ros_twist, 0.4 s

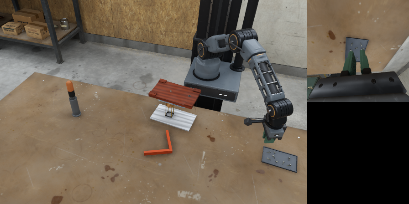R 504 345 124, -12 5 -99, -95 -29 10, 14. Base. Camera 1387 123 979, -72 -24 -65, -32 95 0

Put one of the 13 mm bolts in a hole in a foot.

twist: {linear: {x: 0.020, y: 0.173, z: -0.073}, angular: {x: 0.34, y: 0.00, z: 0.10}}
gripper: {position: 0.014}
cmd_vel: {linear: {x: 0.000, y: 0.000}, angular: {z: 0.000}}
